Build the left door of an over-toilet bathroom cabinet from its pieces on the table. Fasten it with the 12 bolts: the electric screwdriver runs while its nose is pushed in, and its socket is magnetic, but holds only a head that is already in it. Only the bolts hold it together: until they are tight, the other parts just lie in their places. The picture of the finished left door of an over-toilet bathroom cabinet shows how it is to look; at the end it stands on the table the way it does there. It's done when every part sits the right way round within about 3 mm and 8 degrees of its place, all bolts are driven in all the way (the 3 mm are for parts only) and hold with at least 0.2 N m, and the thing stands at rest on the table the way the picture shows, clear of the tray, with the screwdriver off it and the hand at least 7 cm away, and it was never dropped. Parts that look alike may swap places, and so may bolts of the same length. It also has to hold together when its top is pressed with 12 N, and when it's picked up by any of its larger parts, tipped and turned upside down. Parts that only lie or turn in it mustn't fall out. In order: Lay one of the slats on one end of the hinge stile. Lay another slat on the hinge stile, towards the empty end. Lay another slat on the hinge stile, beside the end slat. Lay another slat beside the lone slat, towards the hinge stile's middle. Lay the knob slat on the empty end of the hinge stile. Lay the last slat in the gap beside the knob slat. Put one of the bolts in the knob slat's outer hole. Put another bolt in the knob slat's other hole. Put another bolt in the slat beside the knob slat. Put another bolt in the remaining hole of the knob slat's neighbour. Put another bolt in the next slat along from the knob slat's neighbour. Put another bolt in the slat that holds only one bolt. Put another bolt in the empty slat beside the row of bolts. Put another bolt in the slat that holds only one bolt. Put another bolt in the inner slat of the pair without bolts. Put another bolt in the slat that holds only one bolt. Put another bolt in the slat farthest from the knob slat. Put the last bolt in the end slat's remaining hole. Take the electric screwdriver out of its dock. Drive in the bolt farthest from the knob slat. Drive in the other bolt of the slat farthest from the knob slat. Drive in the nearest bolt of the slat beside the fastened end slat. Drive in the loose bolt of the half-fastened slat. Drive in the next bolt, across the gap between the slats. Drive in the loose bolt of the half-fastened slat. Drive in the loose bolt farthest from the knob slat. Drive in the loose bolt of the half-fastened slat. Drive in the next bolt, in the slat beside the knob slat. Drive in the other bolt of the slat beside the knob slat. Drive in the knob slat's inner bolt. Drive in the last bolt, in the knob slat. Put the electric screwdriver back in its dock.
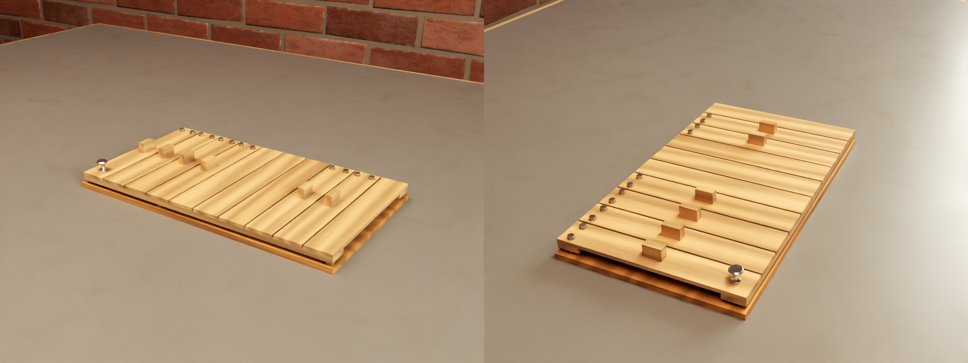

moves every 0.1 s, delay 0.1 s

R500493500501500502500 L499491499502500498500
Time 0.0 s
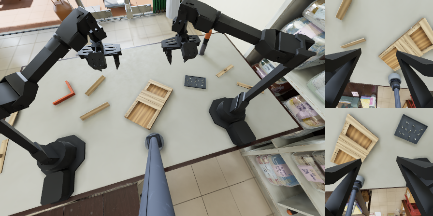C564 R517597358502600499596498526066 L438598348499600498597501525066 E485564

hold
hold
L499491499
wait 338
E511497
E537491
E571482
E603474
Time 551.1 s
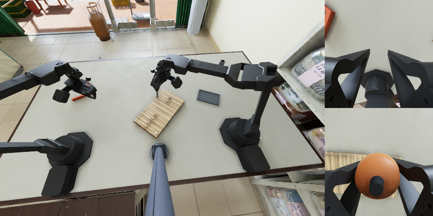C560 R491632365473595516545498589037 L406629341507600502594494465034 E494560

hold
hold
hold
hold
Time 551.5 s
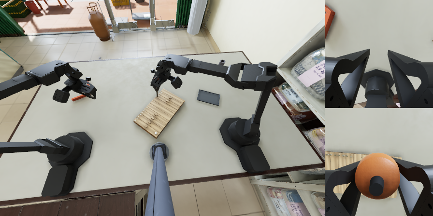C560 R491632365473595516545498589037 L406629341507600502594494465034 E494560

hold
hold
hold
hold
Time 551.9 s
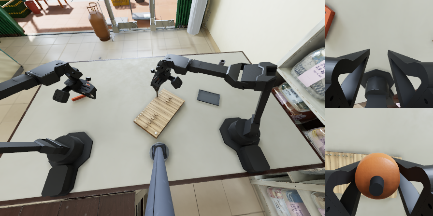C560 R491632365473595516545498589037 L406629341507600502594494465034 E494560

hold
hold
R505506501499501498500
hold
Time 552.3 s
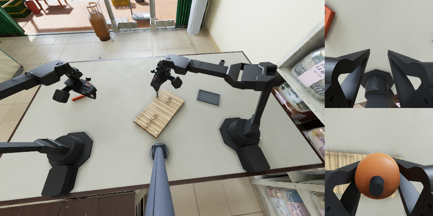C560 R491632365473595516544498590037 L406629341507600502594494465034 E494560

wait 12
R506503501500501499500
R507492500503501505500
R509479499507502512500
R511477495509501517500
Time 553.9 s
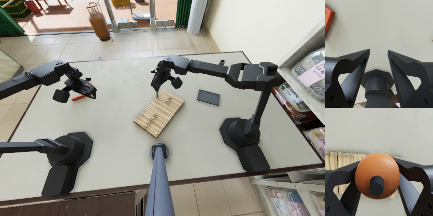C560 R492632365472595516544498590037 L406629341507600502594494465034 E494560

R511480492511500520500
R512482491512500522500
R513483490512500523500
R513485490513500524500
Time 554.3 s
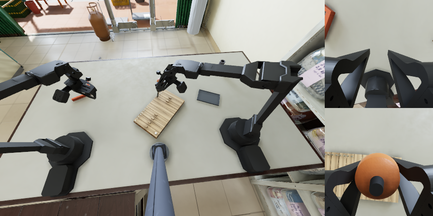C560 R496631363458587524545497589037 L406629341507600502594494465034 E494560

R512485491513499524500
R508483493511499520500
R503478496508499515500
R497469500
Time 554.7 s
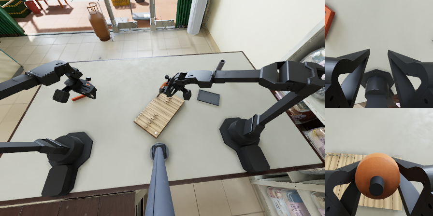C560 R501633360442575533546496589037 L406629341507600502594494465034 E494560

R491462501504499507500
R483463496502497504500
R475467488501495501500
R467471479499492499500
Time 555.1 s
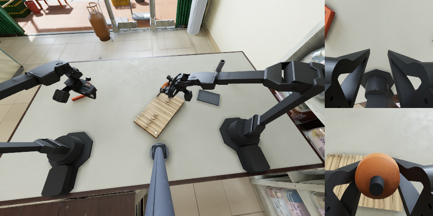C560 R501631360440573534546496589037 L406629341507600502594494465034 E494560

R463478472498491497500
R462481470498490496500
R463480470499491496500
R464480471499491496500
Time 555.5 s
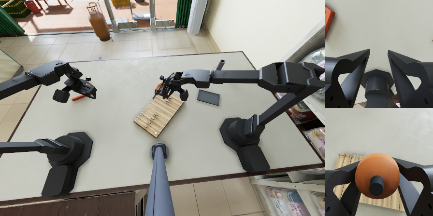C560 R493628352442577526538497592037 L406629341507600502594494465034 E494560

R467480473499492497500
R473480479499494498500
R479481486500495500500
R484481492
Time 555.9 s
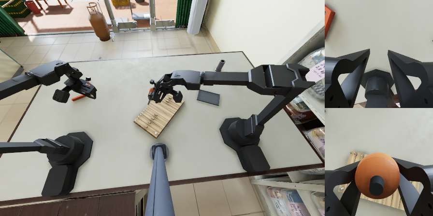C560 R484627344447582519530497595037 L406629341507600502594494465034 E494560

R487481496
hold
hold
R493482499501499504500
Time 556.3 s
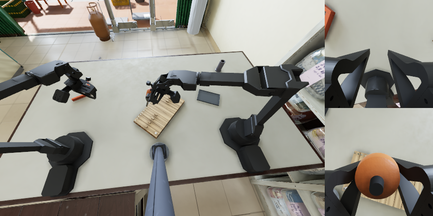C560 R481627342448584518528497596037 L406629341507600502594494465034 E494560

hold
hold
R493483500
hold
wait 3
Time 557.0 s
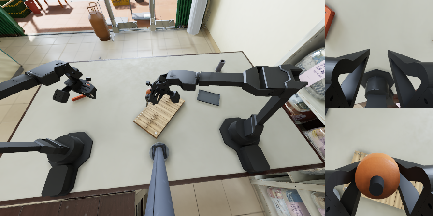C560 R481627341449584517528497596037 L406629341507600502594494465034 E494560

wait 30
R495482500
R498482499
R501484499502500505500
R501492499501500504500
R500498499501500503500
R497495499
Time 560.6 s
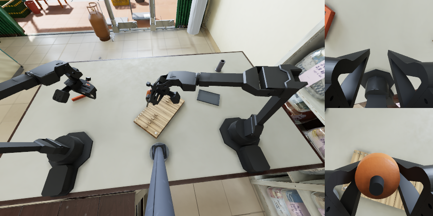C560 R482629341449584517528497596037 L406629341507600502594494465034 E494560

R496493500
R496492500
R495491500
R492487501501500503500
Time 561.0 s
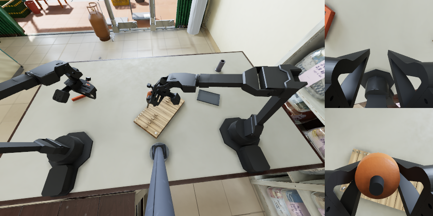C560 R482630341449584517528497596037 L406629341507600502594494465034 E494560

R488484503500499501500
R484484506499500497500
R483485509497500492500
R483488510496501488500
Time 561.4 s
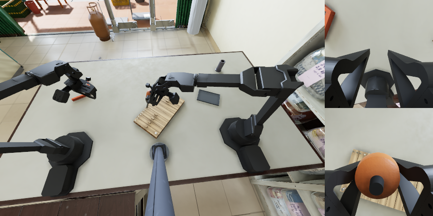C560 R481630342451586516527497596037 L406629341507600502594494465034 E494560

R484492509496501486500
R488497508496501488500
R493501506497501491500
R497503505498500494500
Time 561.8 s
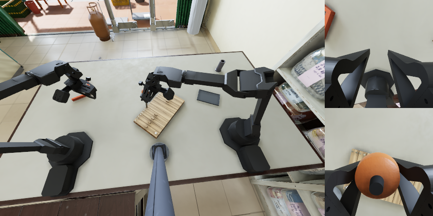C560 R476630343465593512527498596037 L406629341507600502594494465034 E494560

R498503504
R502507503500500498500
R504510502500500497500
R505510502
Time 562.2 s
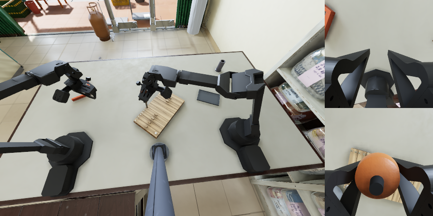C560 R475631344470595510527498596037 L406629341507600502594494465034 E494560

hold
hold
hold
hold
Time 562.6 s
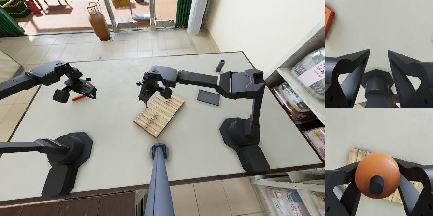C560 R475631344470595510527498596037 L406629341507600502594494465034 E494560

hold
hold
hold
hold
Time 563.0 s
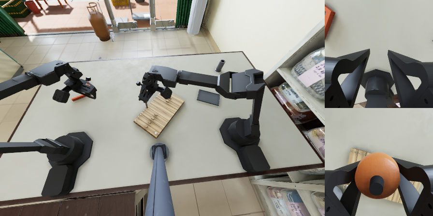C560 R475632344470595511527498596037 L406629341507600502594494465034 E494560

hold
hold
hold
hold
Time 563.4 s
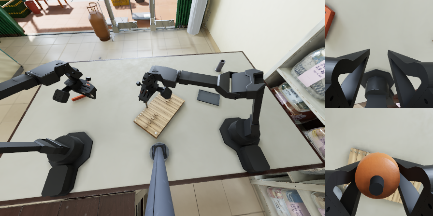C560 R475632344470595511527498596037 L406629341507600502594494465034 E494560

hold
hold
hold
hold
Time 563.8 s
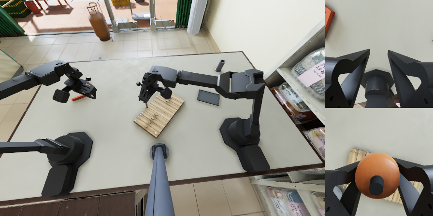C560 R475632344470595511527498596037 L406629341507600502594494465034 E494560

hold
hold
hold
hold
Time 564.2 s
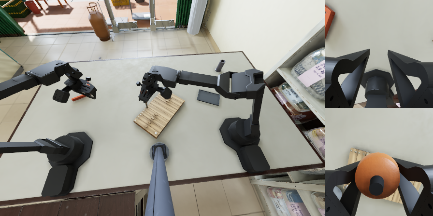C560 R475632344470595511527498596037 L406629341507600502594494465034 E494560

hold
hold
hold
hold
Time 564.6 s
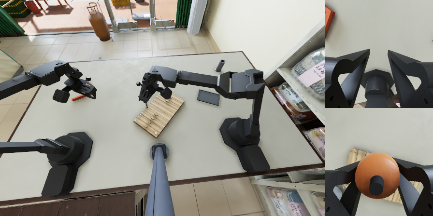C560 R475632344470595511527498596037 L406629341507600502594494465034 E494560

hold
hold
hold
hold
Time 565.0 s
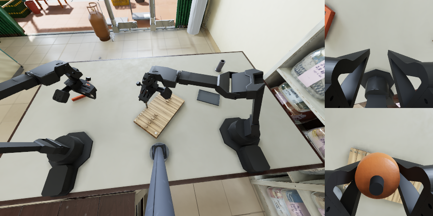C560 R475632344470595511527498596037 L406629341507600502594494465034 E494560

hold
hold
hold
hold
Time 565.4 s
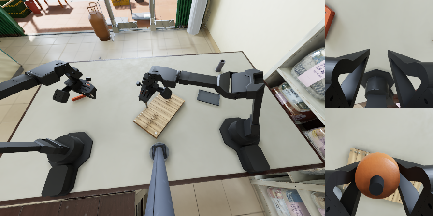C560 R475632344470595511527498596037 L406629341507600502594494465034 E494560

hold
hold
hold
hold
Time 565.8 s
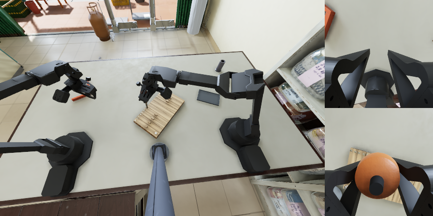C560 R475632344470595511527498596037 L406629341507600502594494465034 E494560

hold
hold
hold
hold
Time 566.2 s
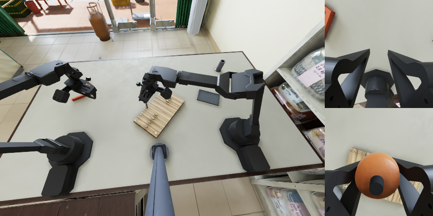C560 R475632343470595511527498596037 L406629341507600502594494465034 E494560

hold
hold
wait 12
R506498502501501502500
R508484501503502510500
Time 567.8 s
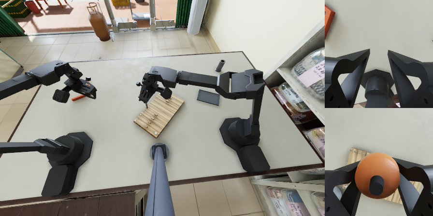C560 R475632343470595511527498596037 L406629341507600502594494465034 E494560

R511476499505502517500
R512476496506501520500
R513479494507500522500
R514480493508500524500
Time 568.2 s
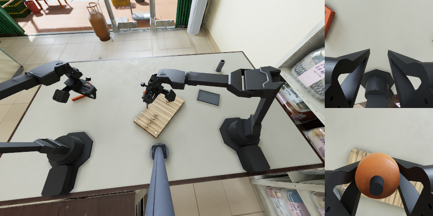C560 R479631342458590514528498596037 L406629341507600502594494465034 E494560

R515482492508500526500
R514483492508499527500
R512482493507499524500
R507479495506499519500
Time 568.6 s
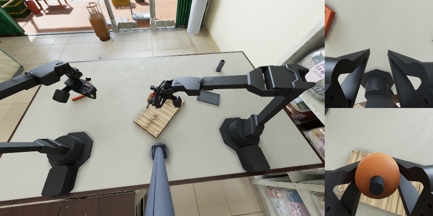C560 R484633340440578520528497596037 L406629341507600502594494465034 E494560

R501472497504500514500
R494462499503499510500
R486459500501499504500
R478461498499498496500
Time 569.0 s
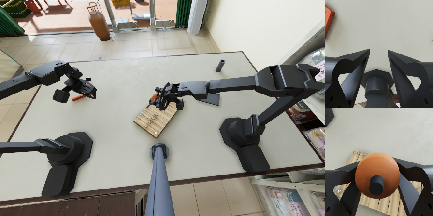C560 R486632340434572522528497596037 L406629341507600502594494465034 E494560

R473466496498497491500
R475477494497497489500
R479481493498497492500
R484481495499498496500
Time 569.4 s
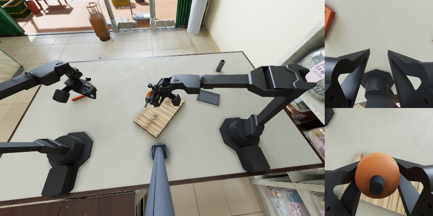C560 R481627339443580518526497597037 L406629341507600502594494465034 E494560

R488480498
hold
hold
R493482499501499504500
